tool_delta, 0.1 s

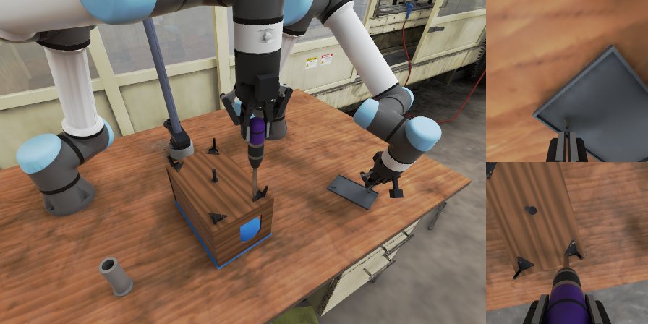R 22 258 420, 0 100 0, 95 -1 31, 34. L 426 592 594, -2 95 32, -100 0 -6, 2. Camera 1394, -1 64 77, 100 2 0

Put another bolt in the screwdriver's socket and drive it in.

R500500501500500500490 L500500501500500500504
